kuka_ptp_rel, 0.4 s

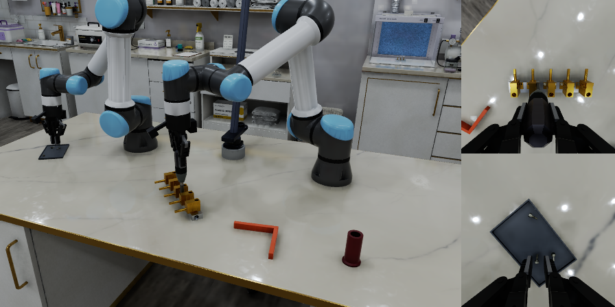R joints -87 -6 144 140 84 -79, 236 -732 56, 10 -1 -99, -13 -99 0, 19. L joints 34 15 99 114 90 -9, 454 -6 174, -1 0 -100, -68 -74 0, 34. Camera 1453 545 674, -86 -33 -39, -36 93 1

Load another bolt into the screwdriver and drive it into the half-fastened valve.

R: PTP_REL {A1 0.02, A2 1.14, A3 1.06, A4 2.84, A5 -0.11, A6 2.36}
R: GRIP(11.3)
L: PTP_REL {A1 0.11, A2 -0.92, A3 -1.35, A4 -2.26, A5 0.00, A6 0.10}
L: GRIP(0.0)
